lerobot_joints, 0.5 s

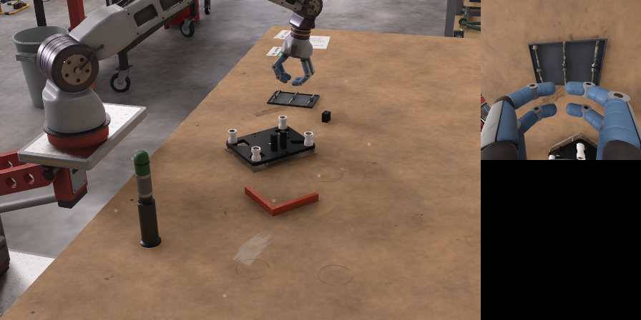R joints -50 63 55 4 73 52, 727 550 70, -17 -10 -98, 99 -6 -16, 13, tips 18 -14 130, 18 14 130, -18 15 131, -18 -14 130. Torso joints 380. Base. Camera 1272 -1524 928, -29 84 -46, 95 31 -4
{"j1.pos": -50.3, "j2.pos": 62.8, "j3.pos": 55.2, "j4.pos": 4.0, "j5.pos": 72.9, "j6.pos": 51.9, "grip.pos": 10, "thumb_x.pos": 18.4, "thumb_y.pos": -14.3, "thumb_z.pos": 130.2, "index_x.pos": 18.4, "index_y.pos": 14.3, "index_z.pos": 130.3, "middle_x.pos": -18.4, "middle_y.pos": 14.8, "middle_z.pos": 130.8, "ring_x.pos": -18.4, "ring_y.pos": -14.3, "ring_z.pos": 130.3, "t1.pos": 380.0, "forward.pos": 0.0, "left.pos": 0.0, "turn_left.pos": 0.0}

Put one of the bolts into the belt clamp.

{"j1.pos": -54.7, "j2.pos": 63.7, "j3.pos": 57.0, "j4.pos": 10.9, "j5.pos": 62.8, "j6.pos": 52.0, "grip.pos": 10, "thumb_x.pos": 18.4, "thumb_y.pos": -14.3, "thumb_z.pos": 130.2, "index_x.pos": 18.4, "index_y.pos": 14.6, "index_z.pos": 130.4, "middle_x.pos": -18.4, "middle_y.pos": 15.5, "middle_z.pos": 130.3, "ring_x.pos": -18.4, "ring_y.pos": -14.6, "ring_z.pos": 130.4, "t1.pos": 380.0, "forward.pos": 0.0, "left.pos": 0.0, "turn_left.pos": 0.0}
